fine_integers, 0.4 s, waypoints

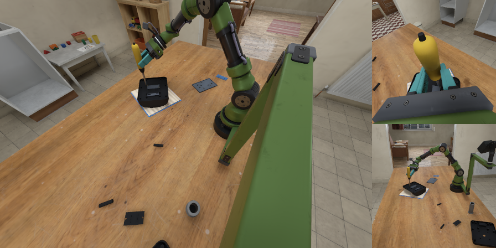R 527 4 207, 48 70 -52, 82 -57 0, 33. Camera 16 436 537, 29 -51 -81, -87 -49 0
52686,397,20656,-21315,-11110,-11893,3298

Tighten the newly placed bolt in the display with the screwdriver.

52685,-80,20076,-21303,-11100,-11913,2303
